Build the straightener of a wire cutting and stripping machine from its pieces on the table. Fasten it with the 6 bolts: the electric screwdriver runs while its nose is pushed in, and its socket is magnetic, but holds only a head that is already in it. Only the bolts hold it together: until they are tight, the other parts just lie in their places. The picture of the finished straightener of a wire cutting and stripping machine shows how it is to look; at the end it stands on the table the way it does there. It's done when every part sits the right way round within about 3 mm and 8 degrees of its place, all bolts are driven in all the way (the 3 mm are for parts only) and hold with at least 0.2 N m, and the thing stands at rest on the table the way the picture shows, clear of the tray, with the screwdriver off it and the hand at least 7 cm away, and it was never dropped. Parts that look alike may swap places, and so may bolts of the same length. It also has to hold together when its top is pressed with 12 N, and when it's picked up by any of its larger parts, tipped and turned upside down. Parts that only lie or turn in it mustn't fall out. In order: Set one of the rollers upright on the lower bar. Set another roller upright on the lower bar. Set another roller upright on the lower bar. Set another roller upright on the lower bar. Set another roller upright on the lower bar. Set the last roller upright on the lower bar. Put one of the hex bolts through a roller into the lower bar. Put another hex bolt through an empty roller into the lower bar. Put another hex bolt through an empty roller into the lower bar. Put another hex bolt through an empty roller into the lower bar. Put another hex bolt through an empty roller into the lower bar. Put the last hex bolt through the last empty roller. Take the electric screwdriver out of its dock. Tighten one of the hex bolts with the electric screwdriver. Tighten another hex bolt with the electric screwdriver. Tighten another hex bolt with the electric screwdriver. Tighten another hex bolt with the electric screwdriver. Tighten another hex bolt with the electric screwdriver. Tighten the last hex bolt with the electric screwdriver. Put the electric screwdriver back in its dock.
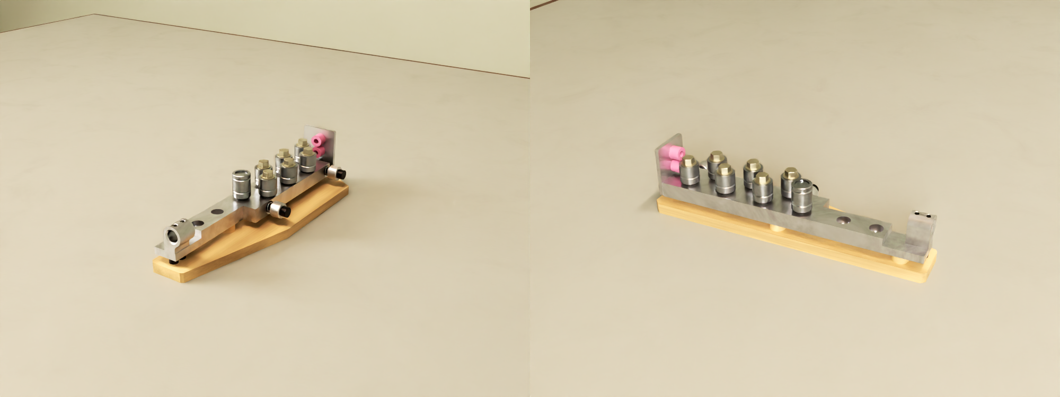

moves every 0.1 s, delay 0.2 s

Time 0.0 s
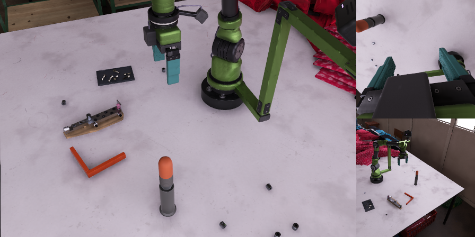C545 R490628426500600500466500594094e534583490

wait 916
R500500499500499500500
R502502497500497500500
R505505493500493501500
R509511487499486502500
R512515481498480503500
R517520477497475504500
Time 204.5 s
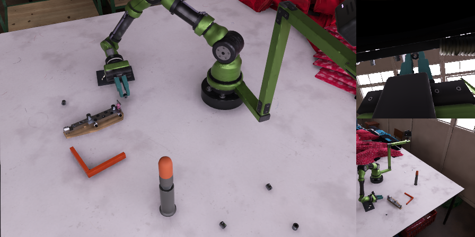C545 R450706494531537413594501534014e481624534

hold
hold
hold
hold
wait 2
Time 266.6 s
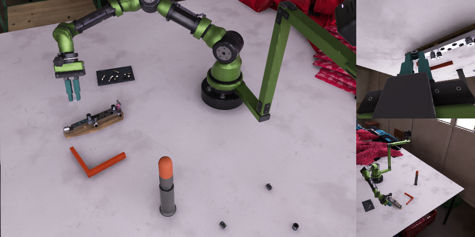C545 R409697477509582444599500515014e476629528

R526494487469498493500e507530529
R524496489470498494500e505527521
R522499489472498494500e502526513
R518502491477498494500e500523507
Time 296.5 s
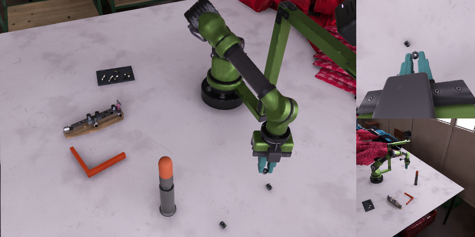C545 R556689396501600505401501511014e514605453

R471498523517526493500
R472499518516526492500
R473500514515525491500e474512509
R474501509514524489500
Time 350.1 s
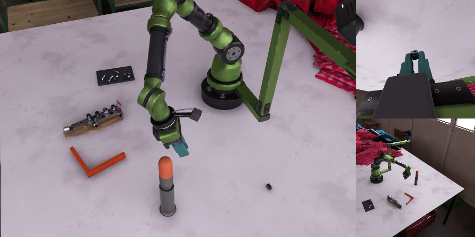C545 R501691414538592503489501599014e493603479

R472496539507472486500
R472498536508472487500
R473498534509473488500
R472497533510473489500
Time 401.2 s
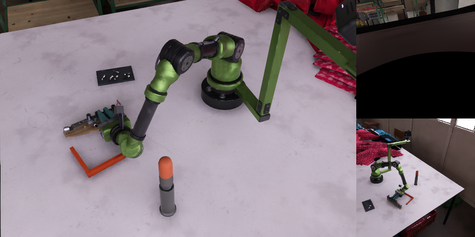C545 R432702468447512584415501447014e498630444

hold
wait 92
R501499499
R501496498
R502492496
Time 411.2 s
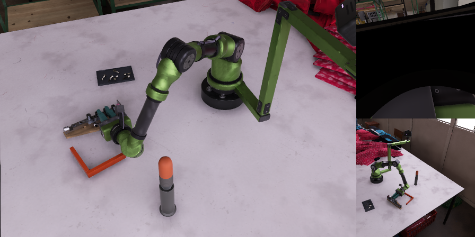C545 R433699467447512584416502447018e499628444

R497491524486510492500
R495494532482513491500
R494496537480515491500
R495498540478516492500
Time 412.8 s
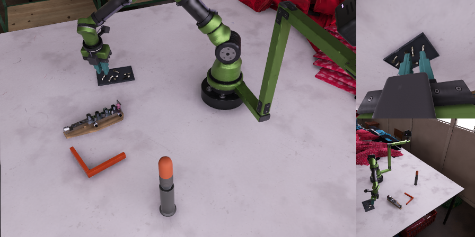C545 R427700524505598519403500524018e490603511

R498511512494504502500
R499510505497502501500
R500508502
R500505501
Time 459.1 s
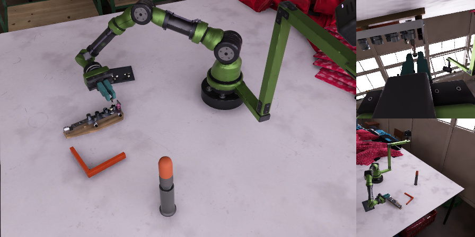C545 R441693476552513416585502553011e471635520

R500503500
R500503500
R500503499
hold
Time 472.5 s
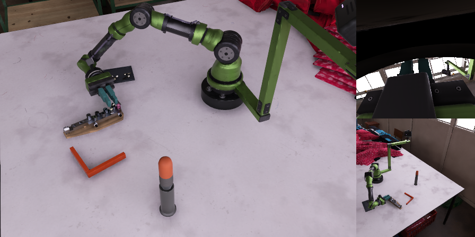C545 R441699476552514416585504553015e470639520

R496485508502501501500
R496486511504504502500
R497490516508507504500
R498493521513510506500
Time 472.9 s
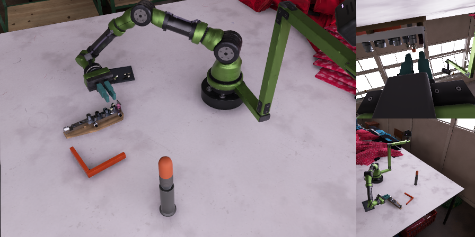C545 R440694478552515416585504553015e471637521

R499495525517513508495
R499497529520515509500
R499500531522515508500
R498503531524515507505
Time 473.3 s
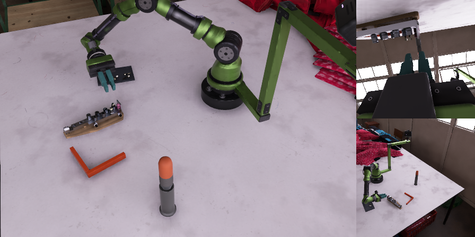C545 R439691487537534414592503540015e477622520

R498505531524516505500e521470479
R498505531524516504500
R498506532524516503500
R498507532525516501500
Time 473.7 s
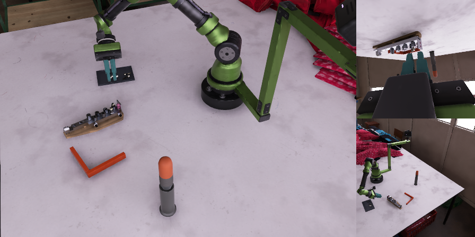C545 R439692500512565425598502518010e486607513

R498508532525515499500
R497510532525515498500
R497512533524515497500
R498514533523515496500
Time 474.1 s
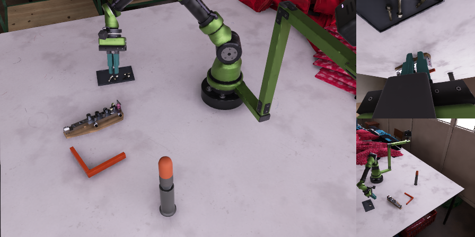C545 R438695514497588453600501494010e493599505

R500515531522514495500
R500513525518511495500
R499512518513508496500
R499512510507505498500
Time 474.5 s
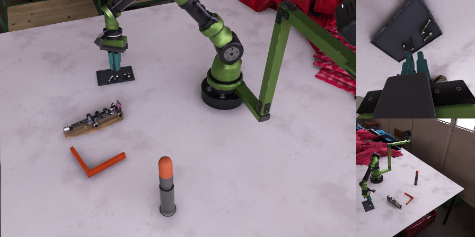C545 R438700528496599487596500472010e492600496

R500511504503502499500
R500508502
R500506500
hold
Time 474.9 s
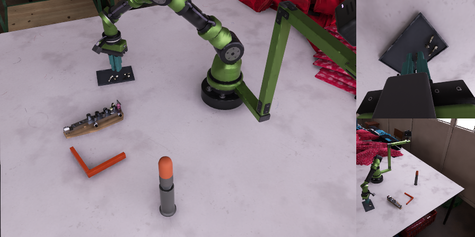C545 R438705534500600500593500464010e488604493

hold
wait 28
R500501500
R500503500
R500505500
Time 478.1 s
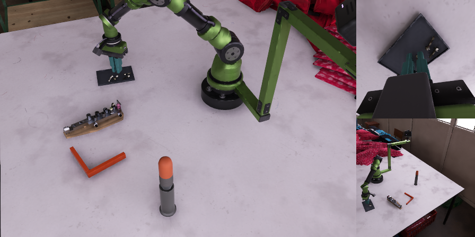C545 R438707534500600500593500464010e487605493

R500506500
R501506500
R501505500
R500505501
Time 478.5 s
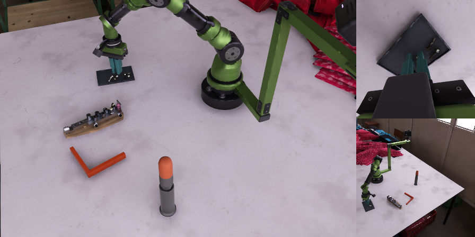C545 R438709534500600500593500464010e486606493

R500506501
R500506500
R501504500
R500502500
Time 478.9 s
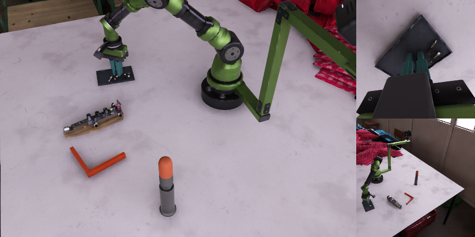C545 R438711534500600500593500464010e485607493

R500501500
hold
hold
hold
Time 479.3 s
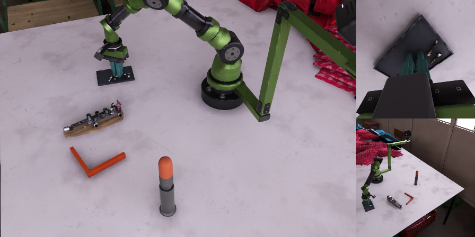C545 R438712534500600500593500464010e485608493

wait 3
R500500500500499500497
hold
hold
R500500500500500500507
R500500500500500500497
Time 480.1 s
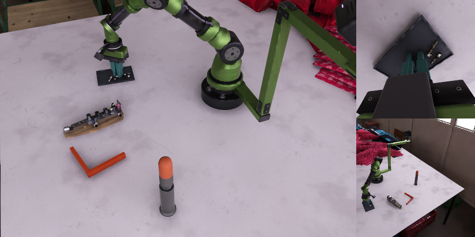C545 R438712534500600500594500465004e485607493

hold
hold
R500500500500500500507
R500500500500500500507
R500500500500500500507
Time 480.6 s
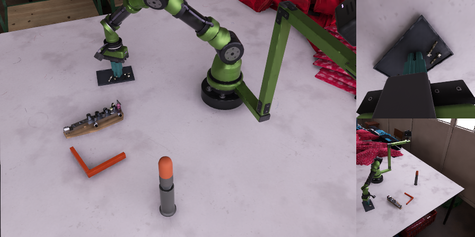C545 R438712534500600500594500465004e485607493

hold
hold
hold
hold
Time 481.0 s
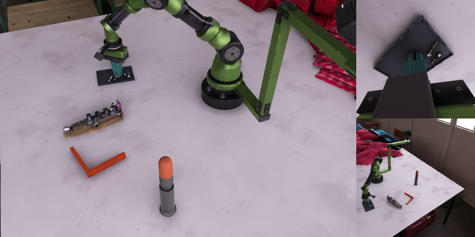C545 R438712534500600500594500465004e485607493

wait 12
R500498500
R500495499
R499491498
R499489495
R498489487
R497490478
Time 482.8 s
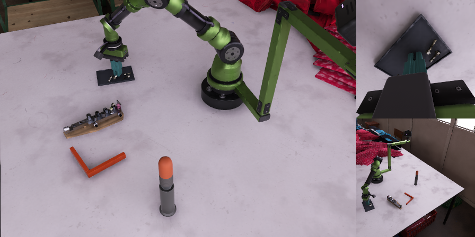C545 R438710533500600500594500465004e486607493

R496491467
R494494460
R494498458
R494502460
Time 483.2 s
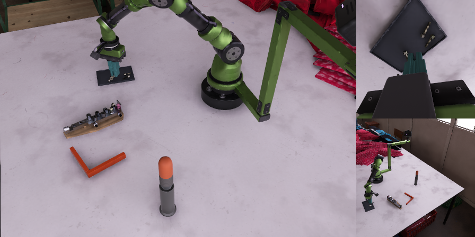C545 R436706524500600500594500465004e489604488

R495505467
R497508476
R498511487
R499513494
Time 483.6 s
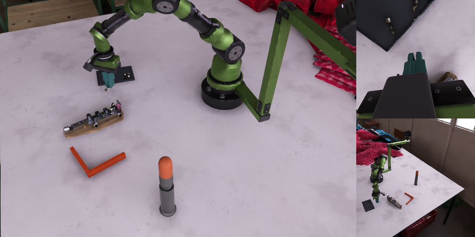C545 R433706507500600500594500465004e491605479

R499510498
R499507500
R500505500
R500505500
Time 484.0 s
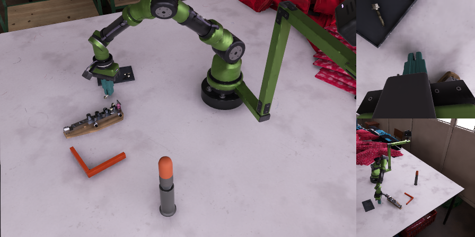C545 R433711504500600500594500465004e490607478

R500504500
R500503501500500500515
R500501500
hold
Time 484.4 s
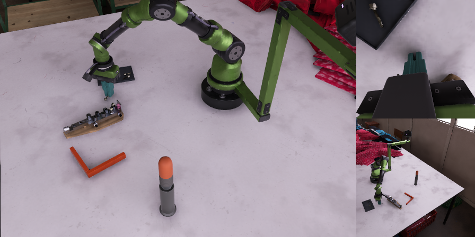C545 R433713504500600500594500465004e489608477

hold
hold
hold
hold
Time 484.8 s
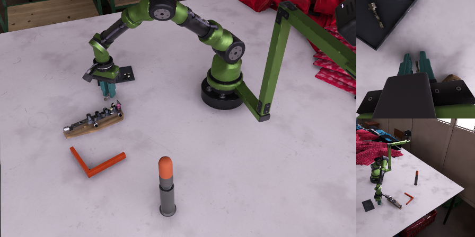C545 R433713504500600500594500465019e488608478

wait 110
R500498500
R500495500
R500491499
R499488498
R497486492
R495485485
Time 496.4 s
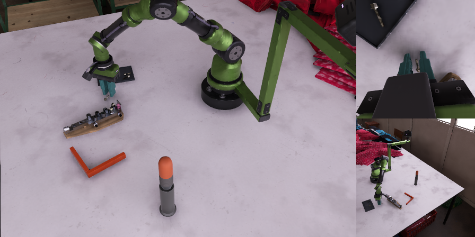C545 R433711503500600500594500465019e489607478

R493488481
R492492481
R494500486
R497507492
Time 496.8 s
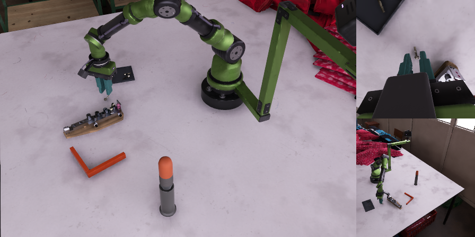C545 R431705498500600499594500465019e492606475

R499508496
R500506498
R500504500
hold
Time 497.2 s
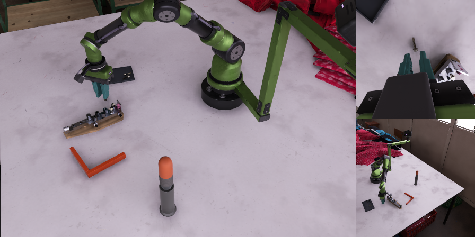C545 R429707494500600500594500465019e491607473

R500500500
hold
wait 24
R500503500
R500507500
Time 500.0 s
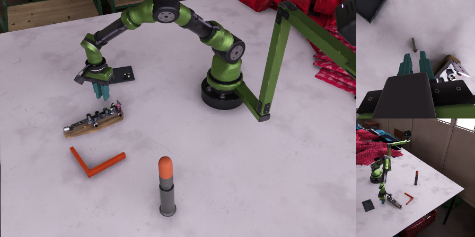C545 R429708494500600500594500465019e491608473

R500510500500501500500
R501511500
R501509500
R500506500
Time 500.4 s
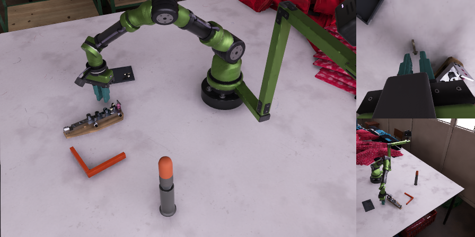C545 R429711494500600500593500464019e490609473

hold
hold
R500500500500500500497
hold
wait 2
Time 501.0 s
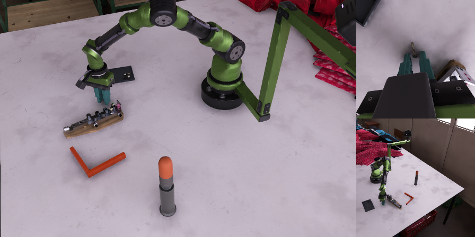C545 R429713494500600500593500464019e489610473

R500500500500500500497
hold
R500500500500500500497
hold
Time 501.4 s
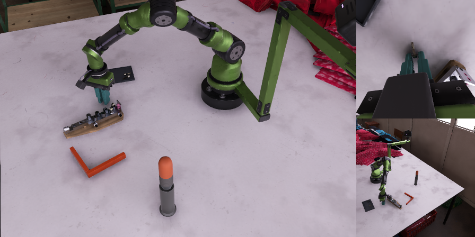C545 R429713494500600500593500464013e489610473

R500500500500500500497
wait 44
R500498500
R500495500
R500491500
R500487500501499500500
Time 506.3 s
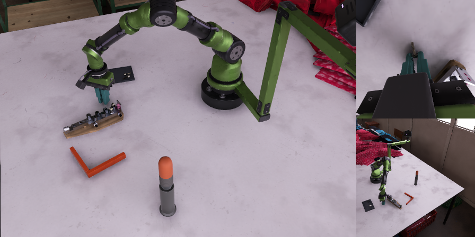C545 R429713494500600500593500464011e489610473

R500486499502496499500
R500488498503492497500
R499491497504487494500
R499493495506481492500
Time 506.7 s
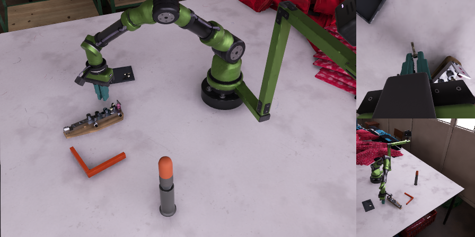C545 R429708493501600501594500467011e491608473

R500494494507477491500
R500493494508474489500
R500493494508473488500
R500493494508473488500
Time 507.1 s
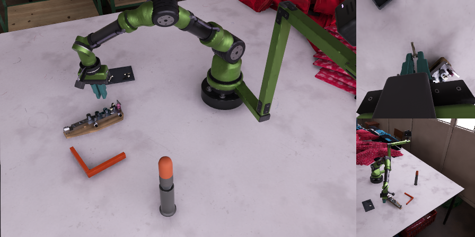C545 R429704492510599510599491492011e490610471

R499493494508473488500
R499493493508473488500
R499493492508474487500
R499493493508474487500
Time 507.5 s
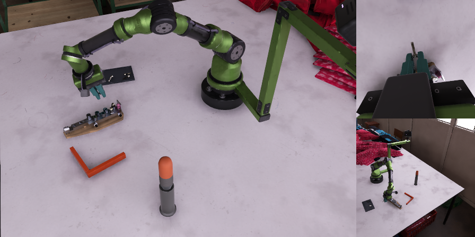C545 R428701489520594528591472530011e488614468

R500494494508474486500
R500494493508474486500
R499494493508475486500
R500495493508475486500
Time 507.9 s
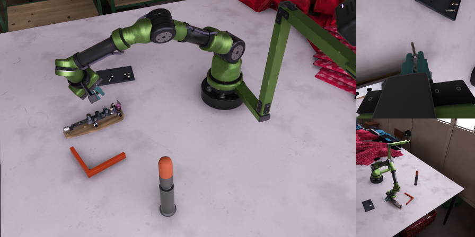C545 R428698486523585548565450558011e487619464

R500495494508475485500
R499495494508475485500
R498495493509475485500
R499495492510475485500
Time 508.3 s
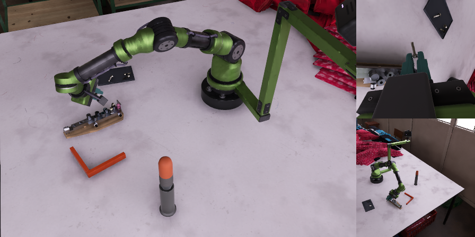C545 R428696483518574565527433569011e488623459

R499495493510475485500
R499495494510476485500
R499495493511476485500
R500495493511476484500
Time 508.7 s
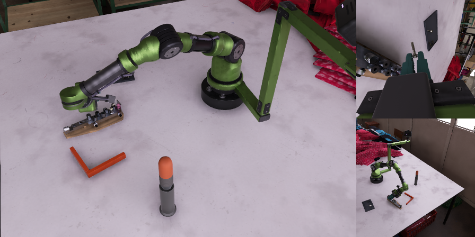C545 R427693480506561579485422561011e491624453

R499495493512477484500
R499495493512477485500
R499496492513477486500
R499496492513477486500
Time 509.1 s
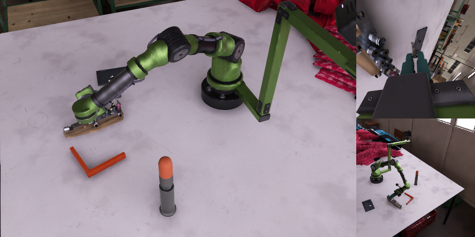C545 R427691477489548587447423535011e496624449

R498496492514477486500
R499496492515477486500
R499496492515478487500
R499496492515478488500
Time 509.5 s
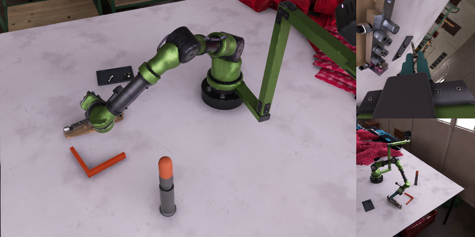C545 R426689473464533587424436493011e505621444

R499497491516477488500
R499497491517477488500
R499497491518478489500
R499498491518478490500
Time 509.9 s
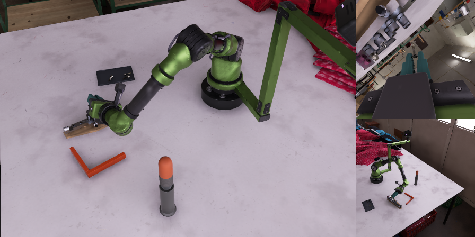C545 R426688470443524579422455458011e510619443

R499499491517478492500
R500499492516480493500
R500501493514483494500
R499503495510487496500
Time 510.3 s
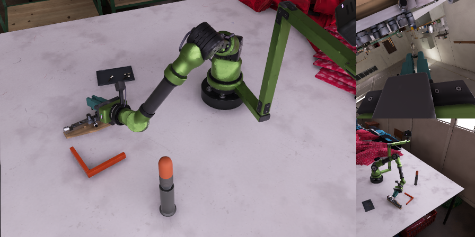C545 R425687466422516561437482425011e517616441

R499507498506492498500e498503499
R500513499503497499500
R500513500
R500510500
